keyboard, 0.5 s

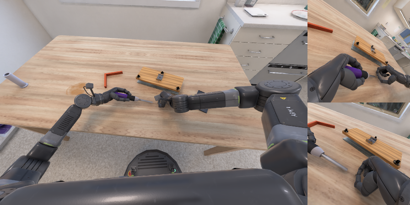R 36 559 348, -37 93 2, 2 -1 100, 0, tips 18 38 106, 20 50 108, 7 44 67, -10 41 59, -22 41 54. L -147 496 352, 93 34 -12, -5 -19 -98, 23, tips 14 -26 124, 23 -64 125, 6 -65 125, -11 -43 56, -22 -42 51. Base. Head -3 53. Camera 560, 0 84 54, 100 -1 0

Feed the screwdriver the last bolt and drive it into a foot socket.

R> f2 L> d20 f6 x15
